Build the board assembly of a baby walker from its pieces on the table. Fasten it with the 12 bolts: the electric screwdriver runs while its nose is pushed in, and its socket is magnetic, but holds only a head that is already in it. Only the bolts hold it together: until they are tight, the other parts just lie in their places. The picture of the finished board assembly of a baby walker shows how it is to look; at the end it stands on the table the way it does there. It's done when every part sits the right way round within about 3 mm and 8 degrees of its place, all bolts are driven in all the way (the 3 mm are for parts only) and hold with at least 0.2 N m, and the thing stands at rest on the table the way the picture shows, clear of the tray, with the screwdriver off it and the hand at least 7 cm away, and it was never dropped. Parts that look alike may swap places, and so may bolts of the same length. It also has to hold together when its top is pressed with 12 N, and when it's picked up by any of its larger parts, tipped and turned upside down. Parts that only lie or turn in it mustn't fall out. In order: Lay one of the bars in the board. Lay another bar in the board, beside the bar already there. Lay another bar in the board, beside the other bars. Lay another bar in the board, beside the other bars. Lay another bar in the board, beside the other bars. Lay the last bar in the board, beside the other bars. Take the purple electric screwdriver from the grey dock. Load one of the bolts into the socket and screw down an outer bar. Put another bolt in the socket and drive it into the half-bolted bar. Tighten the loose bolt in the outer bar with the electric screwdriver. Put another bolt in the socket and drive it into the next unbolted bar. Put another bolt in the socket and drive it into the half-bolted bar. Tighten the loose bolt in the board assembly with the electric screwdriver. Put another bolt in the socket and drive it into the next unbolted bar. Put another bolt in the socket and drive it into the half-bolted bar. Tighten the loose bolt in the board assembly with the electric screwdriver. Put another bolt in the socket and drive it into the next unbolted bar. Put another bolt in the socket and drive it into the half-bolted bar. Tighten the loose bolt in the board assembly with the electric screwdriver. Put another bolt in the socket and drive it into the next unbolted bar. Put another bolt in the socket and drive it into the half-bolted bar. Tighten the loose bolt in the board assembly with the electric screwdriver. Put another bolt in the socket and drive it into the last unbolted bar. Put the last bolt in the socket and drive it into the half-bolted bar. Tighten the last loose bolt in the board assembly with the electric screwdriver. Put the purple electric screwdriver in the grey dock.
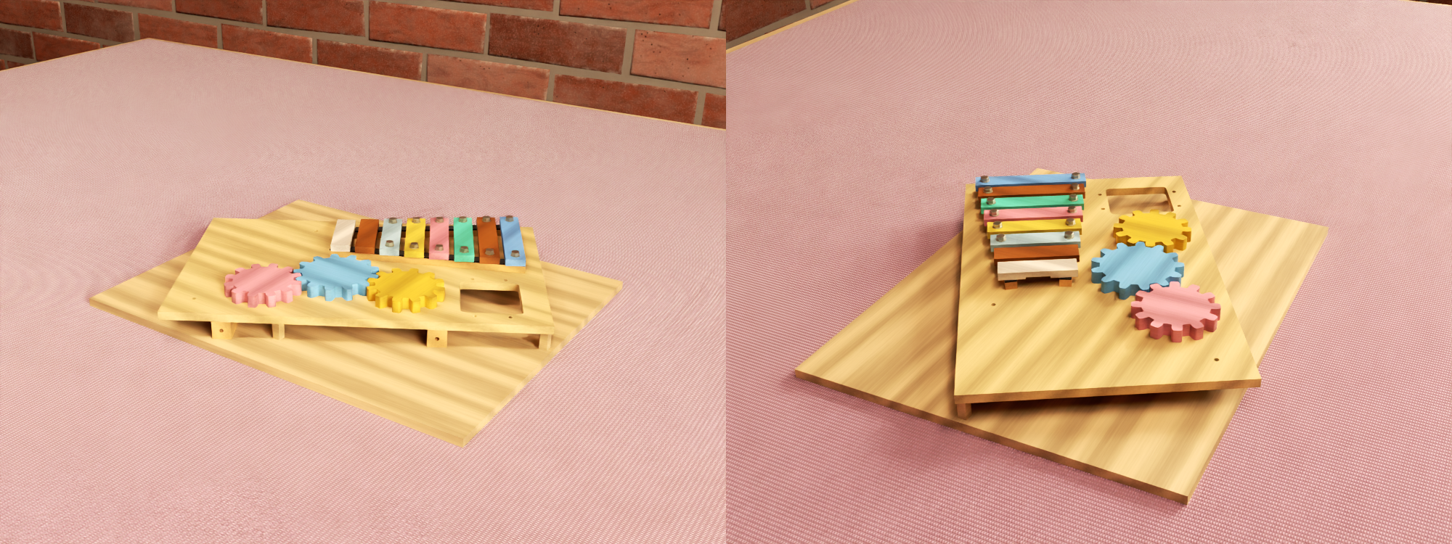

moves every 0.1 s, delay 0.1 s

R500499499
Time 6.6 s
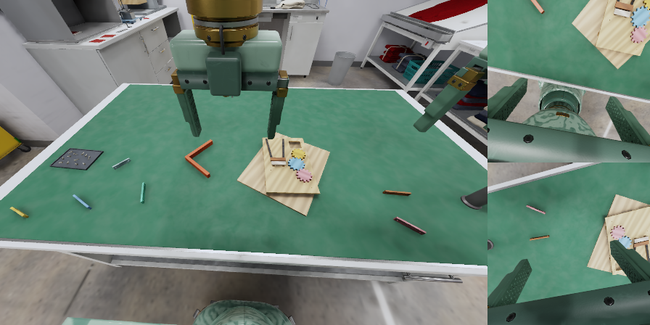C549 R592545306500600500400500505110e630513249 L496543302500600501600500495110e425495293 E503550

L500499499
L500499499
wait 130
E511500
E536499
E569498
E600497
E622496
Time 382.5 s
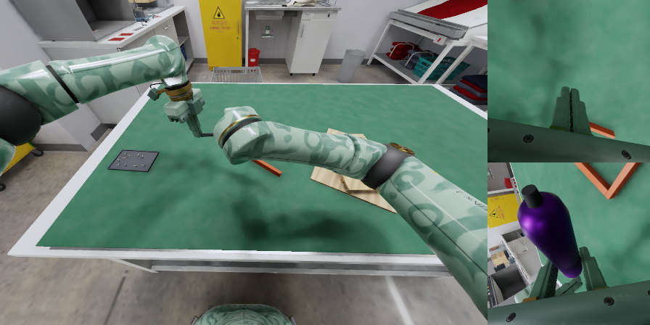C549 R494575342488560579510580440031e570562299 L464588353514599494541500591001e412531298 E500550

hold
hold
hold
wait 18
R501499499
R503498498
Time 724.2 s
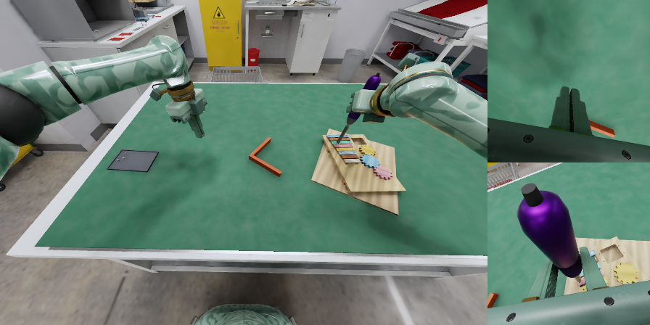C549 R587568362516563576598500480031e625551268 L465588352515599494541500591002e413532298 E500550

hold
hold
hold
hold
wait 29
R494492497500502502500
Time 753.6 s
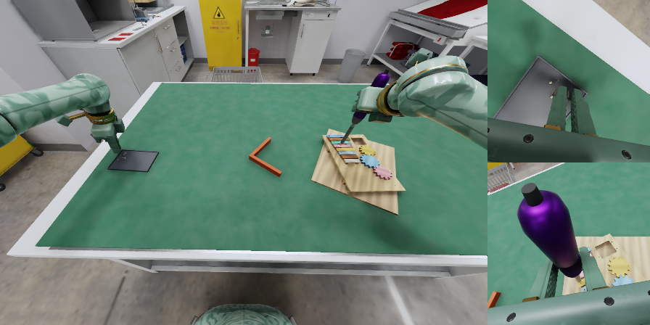C549 R588566358519563575597501476031e627549266 L385606354480598493465500594008e392539287 E500550

hold
hold
hold
hold
hold
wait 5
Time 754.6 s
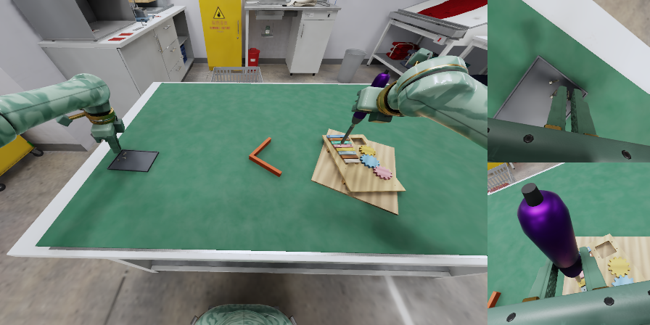C549 R588566358519563575597501476031e627549266 L385606354480598493465500594008e392539287 E500550

hold
hold
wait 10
R500500499 L500502500500499500500
R500504498 L501509501500498500500
R500506497 L502514501
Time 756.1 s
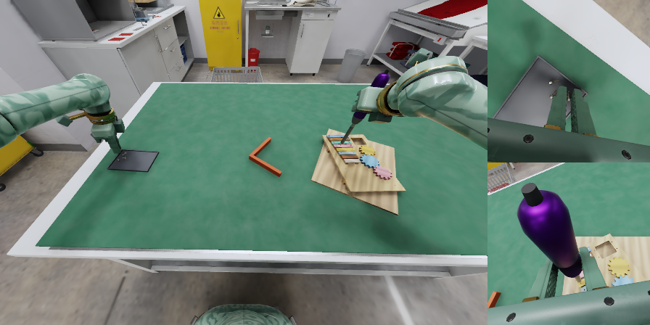C549 R588566358519563575597501476031e627549266 L385607354480598492464500593008e392539287 E500550

R501505497 L500514500
R500502498 L500510498
R500500499
L500502499
hold
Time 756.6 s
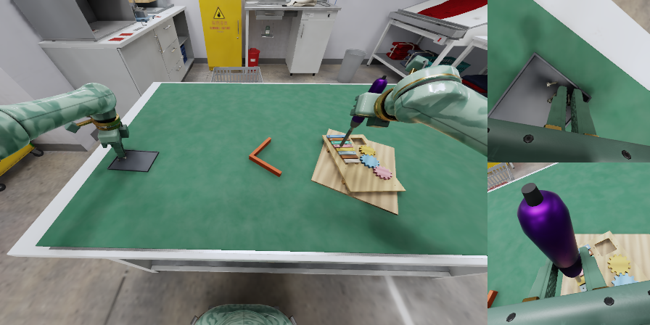C549 R588569357519563575597501476031e627550265 L385612354480598492463500593008e394542288 E500550

L500502499500499499497
hold
L500502499500500500497
hold
hold
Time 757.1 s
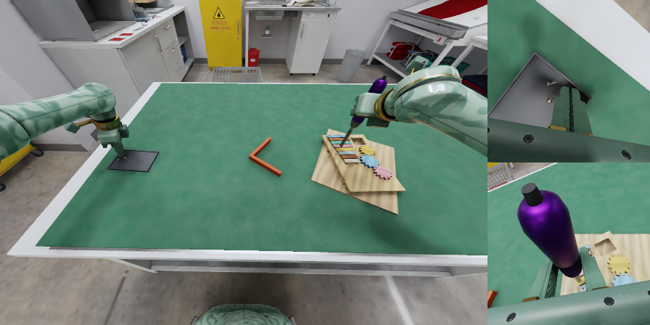C549 R588569357519563575597501476031e627550265 L385612354480598492463500593001e393542288 E500550

hold
hold
hold
hold
hold
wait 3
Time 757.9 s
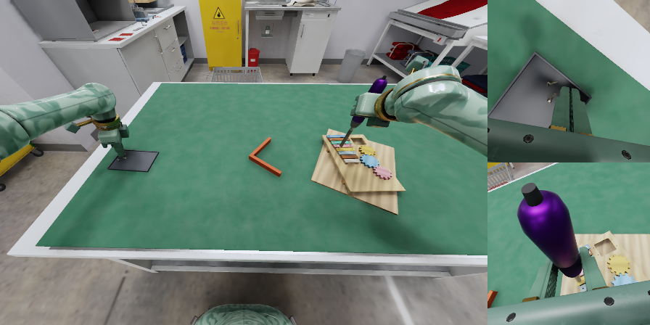C549 R588569357519563575597501476031e627550265 L385612354480598492463500593002e393542288 E500550

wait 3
R499499499
R499500499
hold
R500501500
hold
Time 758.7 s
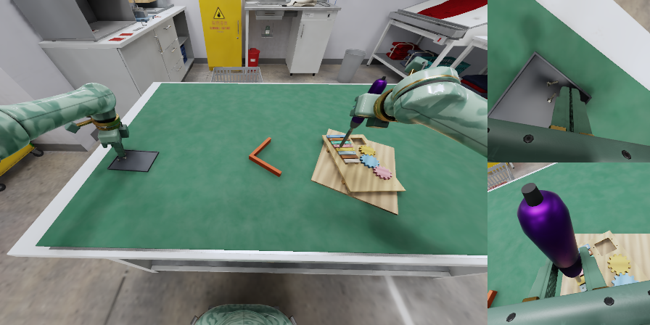C549 R588570357519563575597501476031e627550265 L385612354481598492463500593002e393542288 E500550

R498500500
R498499499
R498499497
R500499497
R502499499
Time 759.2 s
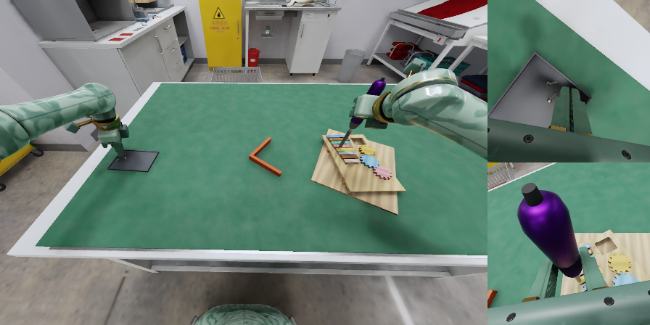C549 R587570356519563575597501476031e627550265 L385612354481598492463500593002e393542288 E500550

R501499501
R499499502
hold
R499499499
hold
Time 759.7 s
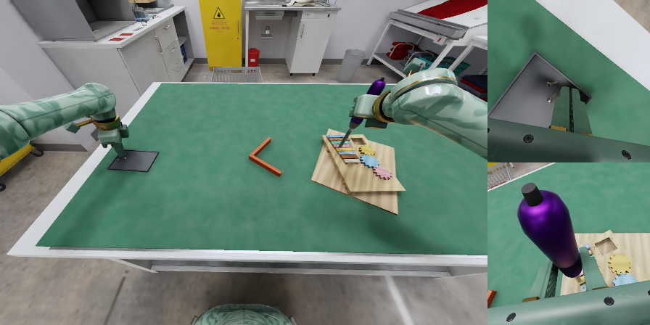C549 R588570357519563575597500476031e627550265 L385612354480598492463500593002e393542288 E500550

hold
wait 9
L500499499
R499501499 L500488499
R499502498 L503475499500501500500e496484498
R500501497 L514468499501504499500
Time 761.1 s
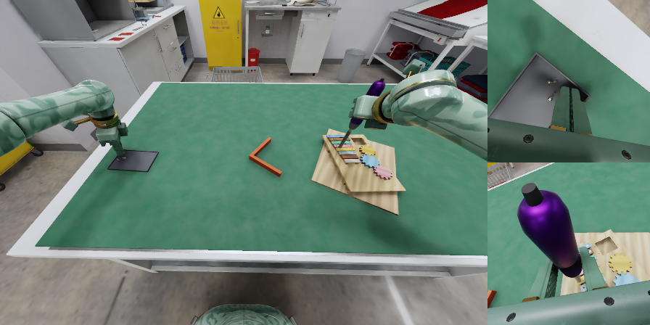C549 R587571357519563575597500476031e627551265 L386607354480598493463499593002e393539287 E500550

R501500497 L527469498501508498500
R500499499 L539475498500512497500
R500499501 L547482499500514496500
R499499501 L550485500500514496500
R498499499 L550487500500514496500
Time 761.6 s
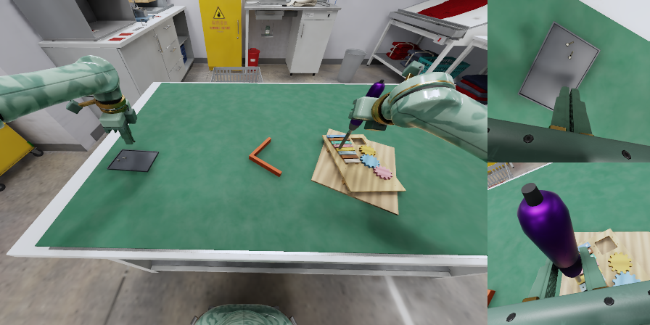C549 R587571357519563575597500476031e627551265 L407595354484599498484499599002e392531287 E500550

R498499497 L550488499500515496500
L549490498500515496500
R502499498 L549491498500515496500
R503500500 L550491498500515496500
R502501501 L552492498499515496500
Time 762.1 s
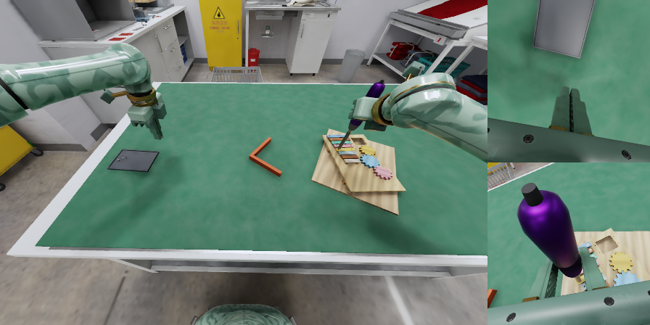C549 R587571356518563576597501476031e628551264 L432590354491600502510499599002e398529291 E500550

R500501502 L552494498499515496500
R500501501 L550496498499514496500
R500501499 L546497499499513496500
L538497499499511497500
R500502499500500499500 L527498498499508498500
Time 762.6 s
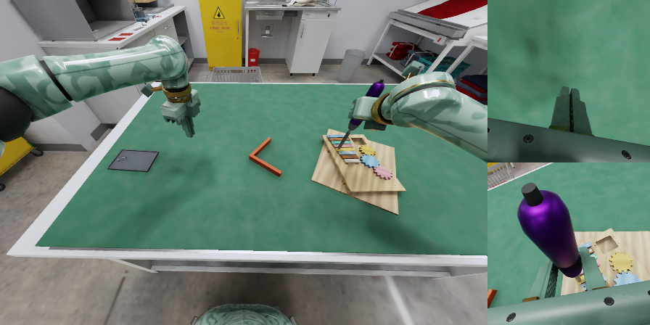C549 R587571356518563576597501476031e627551265 L461587353498600501538500593002e414529298 E500550

R500503500 L514499498500504498500
R500504500 L504499499
hold
R501503499
R501503499
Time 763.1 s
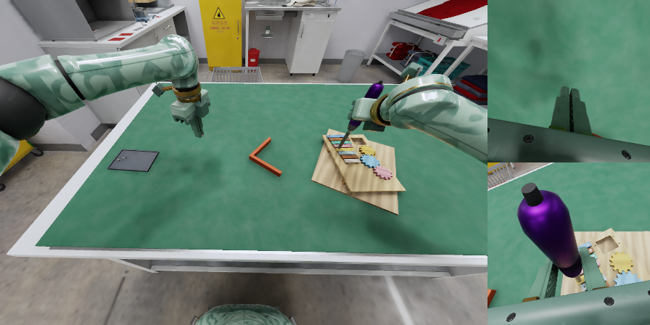C549 R587572356519563576597501476031e627551265 L464587352500600501541500591002e415529299 E500550

hold
R501503499
hold
hold
hold
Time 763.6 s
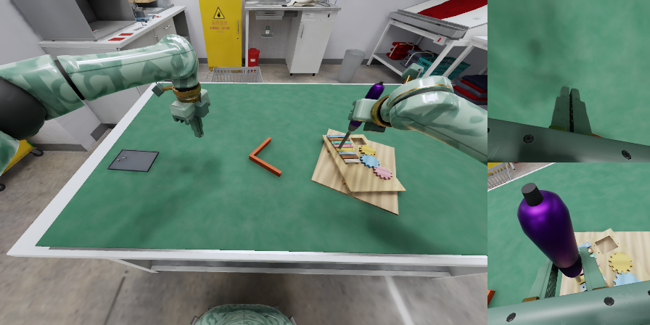C549 R588572356519562576597501476031e628551264 L464587352500600501541500591002e415529299 E500550

hold
hold
hold
hold
hold
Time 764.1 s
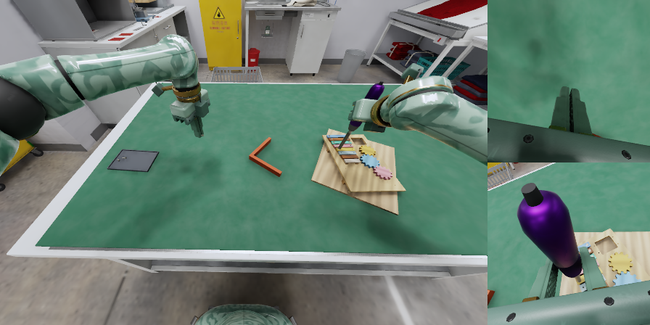C549 R588572356519562576597500476031e628551264 L464587352500600501541500591002e415529299 E500550

hold
R500503499
hold
R500504499
hold
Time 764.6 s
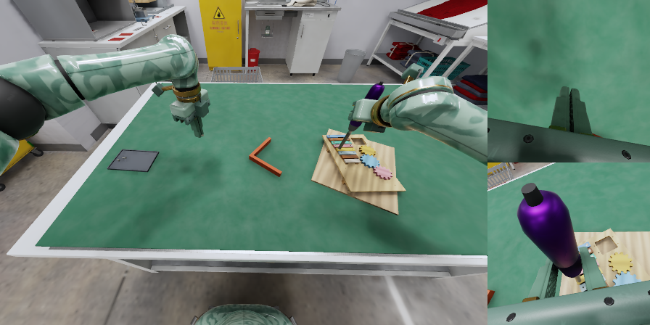C549 R588572356519562576597501476031e628551264 L464587352500600501541500591002e415529299 E500550

hold
hold
hold
hold
hold
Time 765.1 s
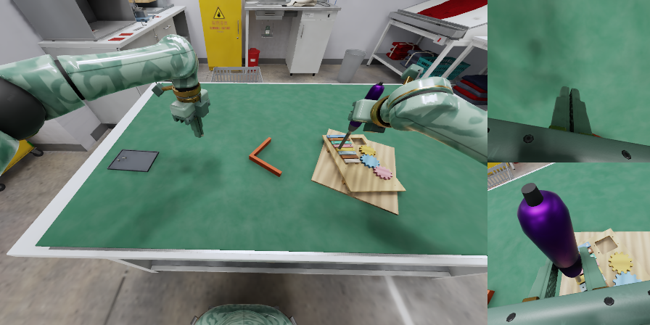C549 R588572356519562576597501476031e628551264 L464587352500600501541500591002e415529299 E500550

hold
hold
hold
hold
hold
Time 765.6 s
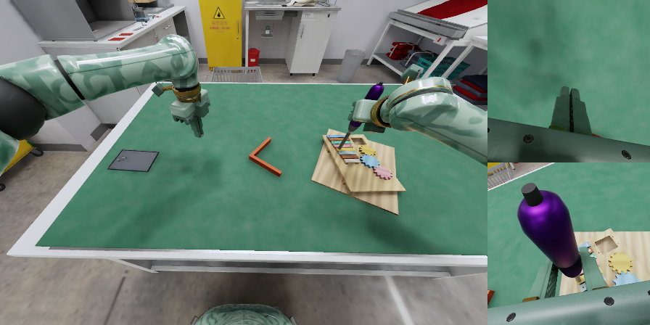C549 R588572356519562576597501476031e628551264 L464587352500600501541500591002e415529299 E500550

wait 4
R499503498
hold
R499504499
hold
hold
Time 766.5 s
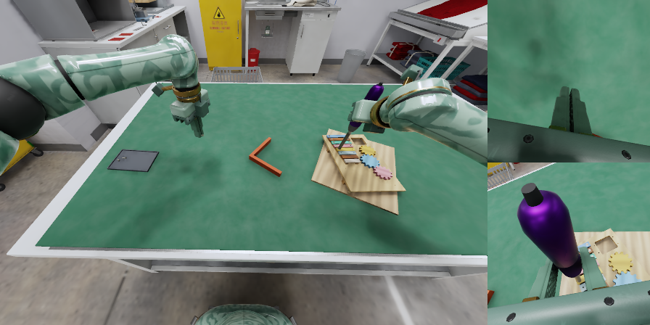C549 R588573356519562576597500476031e628551264 L464587352500600501541500591002e415529299 E500550

R500503499
hold
hold
hold
hold
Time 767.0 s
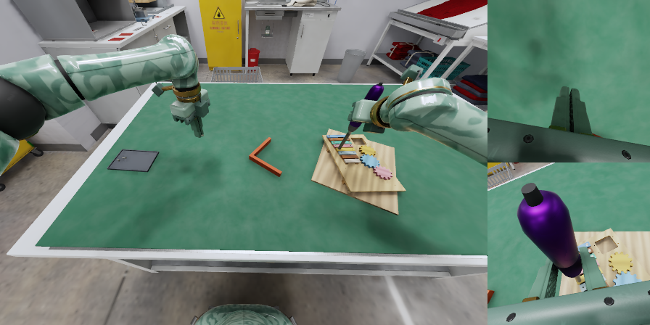C549 R588573356519562576597501476031e628551264 L464587352500600501541500591002e415529299 E500550

hold
hold
hold
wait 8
R499503500499498500500
R499501501499496500500
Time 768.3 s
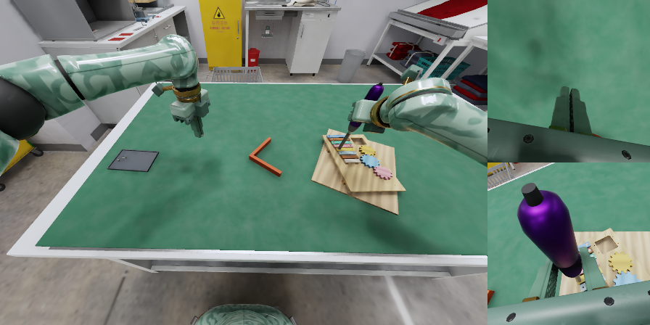C549 R588573356518562576597500477031e628551264 L464587352500600501541500591002e415529299 E500550

R499492500499497500500
R499483500
R499482499
hold
hold
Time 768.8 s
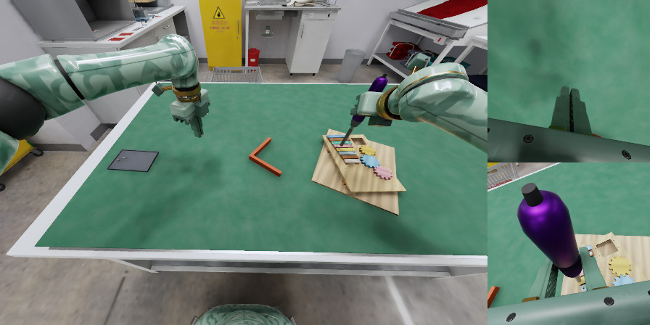C549 R587568356516563576598500479031e628549264 L464587352500600501541500591002e415529299 E500550

hold
hold
R499498499
hold
hold
R496494498499500501500
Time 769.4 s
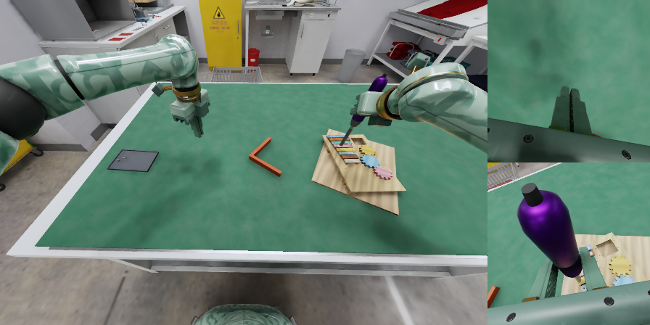C549 R587568357516563576598500479031e628549264 L464587352500600501541500591002e415529299 E500550

R489487497498502504500
R477486493497507509500
R462491489494511515500
R451496486493513519500
R447498485494514521500
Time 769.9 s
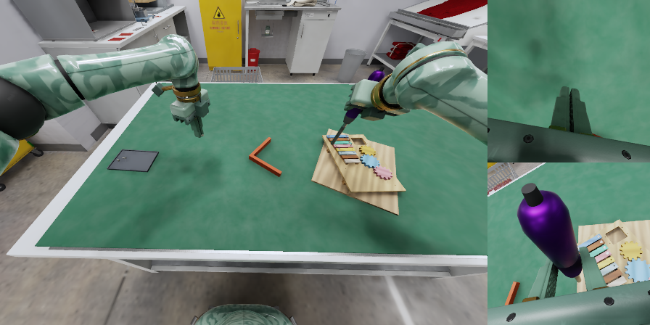C549 R574563353513571569593515467031e621547275 L464587352499600501541500591002e415529299 E500550

R446500484495515522500
R446501485497515522500
R445502486499514522500
R445504486501514522500
R445504486503514522500
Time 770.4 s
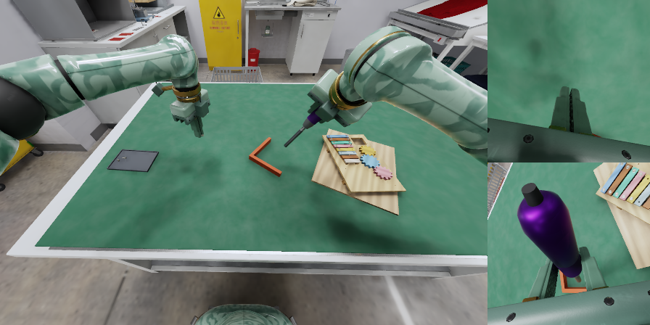C549 R545565345500577563567547443031e607546288 L464587352499600501541500591002e415529299 E500550

R446504487505514522500
R447505487506514521500
R449507487508513520500
R451509489509512519500e462520513
R454510492508511517500
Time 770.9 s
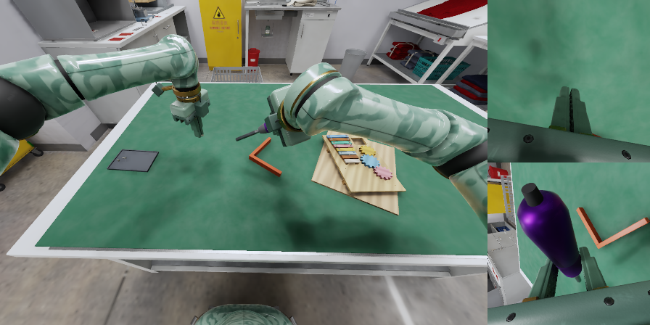C549 R518568339490568572531571437031e593550295 L464587352500600501541500591002e415529299 E500550

R461510497506508512500
R470509503503504505500
R482507505501501501500
hold
R500499500
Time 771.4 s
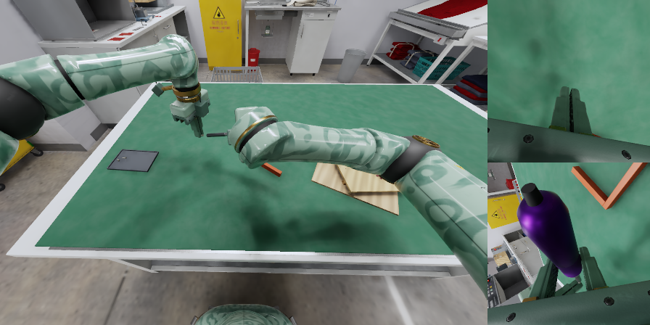C549 R499574339488560579509580441031e576558299 L464587352500600501541500591002e415529299 E500550

hold
hold
hold
hold
hold
R500499499
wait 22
R498499500
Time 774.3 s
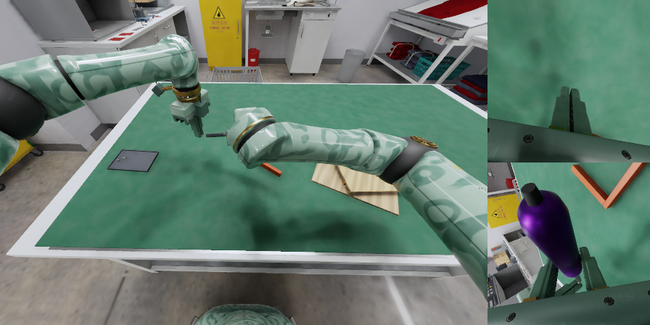C549 R499574339488560579509580441031e576558299 L464587352500600501541500591002e415529299 E500550

R494501503
R491502504
R493500502
R497498500
R500498500
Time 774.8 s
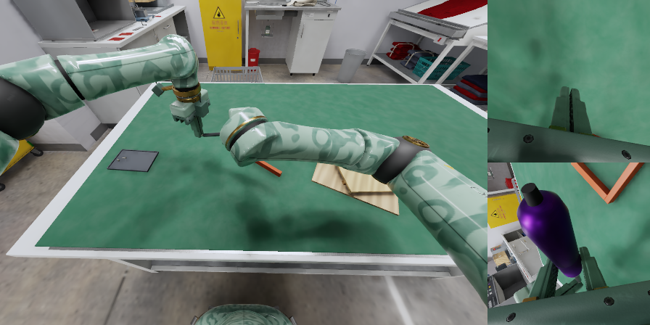C549 R496575341488560579509580441031e573558300 L464587352500600501541500591002e415529299 E500550

R501500500
R500501498
R499500496
R498497496
R498496498
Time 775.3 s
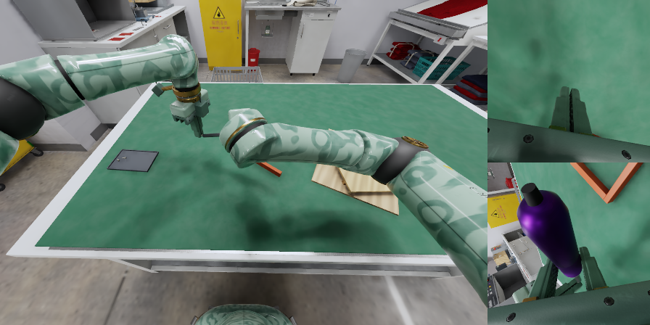C549 R496575340488560579510580441031e573558300 L464587352500600501541500591002e415529299 E500550

R499496501
R500498502
R501500501 L501498499
R501501499
R499500497
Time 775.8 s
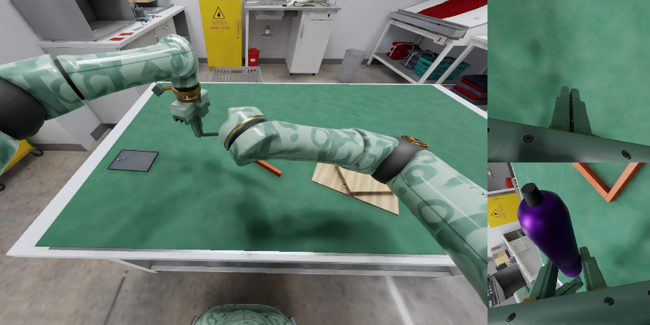C549 R496575341487560579509580441031e573558300 L464587352499600501541500591002e415529299 E500550

hold
R497498499
L501499499
R499498500
R500499500
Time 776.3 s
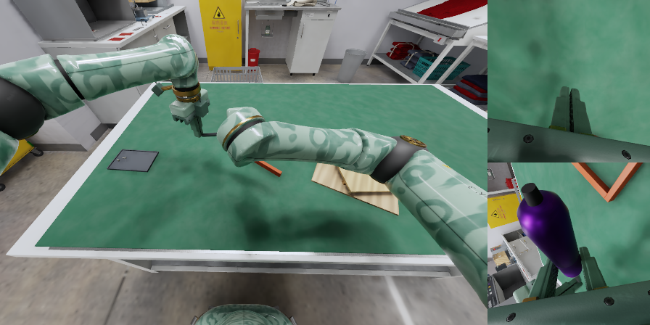C549 R495575341488560579510580441031e572558300 L464587352499600501541500591002e415529299 E500550

hold
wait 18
R498499500
R497499501
R495500502
R494500502
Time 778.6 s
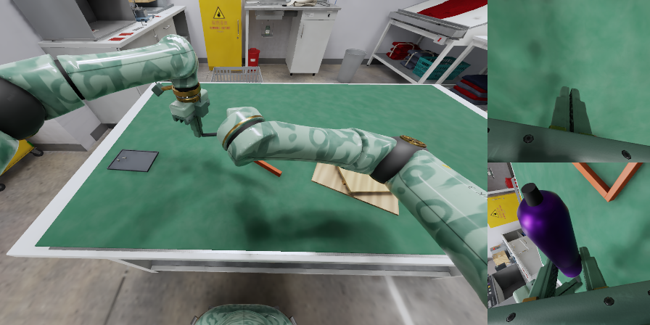C549 R495575341488560579510580441031e572558300 L464587353499600501541500591002e415529299 E500550

hold
hold
hold
R499497500 L503500498
R500497500
